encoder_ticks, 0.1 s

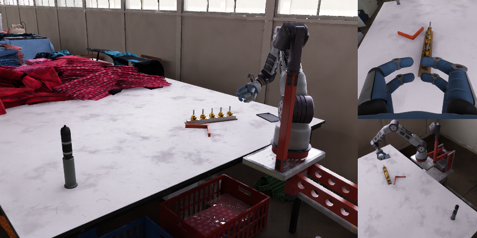R joints 45 44 92 43 90 -53, 778 -218 124, 11 85 -52, 99 -15 -5, 12, tips 18 -14 131, 18 14 131, -18 14 130, -18 -14 130. Torso joints 297. Base. Camera -368 1283 635, 71 -63 -33, -66 -75 2
2556,2548,3092,2538,3068,1447,12,18,-14,131,18,14,131,-18,14,130,-18,-14,130,297,0,0,2048

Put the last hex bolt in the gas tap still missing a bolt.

2574,2480,3109,2416,2963,1500,12,18,-14,131,18,14,131,-18,14,130,-18,-14,130,297,0,0,2048
